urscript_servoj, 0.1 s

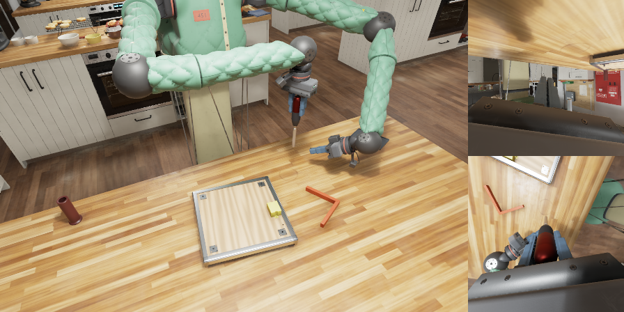R joints 82 17 -91 107 -100 90 -26, 637 137 294, 0 -1 -100, -90 -45 0, 32. L joints 71 46 -107 84 142 -80 44, 649 224 89, -67 -58 -46, 54 -81 23, 2. Torso joints 812. Base. Camera 1390 -357 821, -74 24 -63, 36 93 -7
servoj([1.4254, 0.2926, -1.5931, 1.8743, -1.7379, 1.5621, -0.4481]) # right
rq_move(180) # right
servoj([1.2444, 0.7983, -1.8754, 1.4629, 2.4765, -1.4010, 0.7715]) # left
rq_move(251) # left
set_torso([0.812])
set_base([0.000, 0.000, 0.0000])

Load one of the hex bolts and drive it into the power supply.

servoj([1.4248, 0.2917, -1.5938, 1.8743, -1.7390, 1.5619, -0.4471]) # right
rq_move(254) # right
servoj([1.2025, 0.7312, -1.8430, 1.4064, 2.5828, -1.4687, 0.9339]) # left
rq_move(255) # left
set_torso([0.814])
set_base([0.000, 0.000, 0.0003])
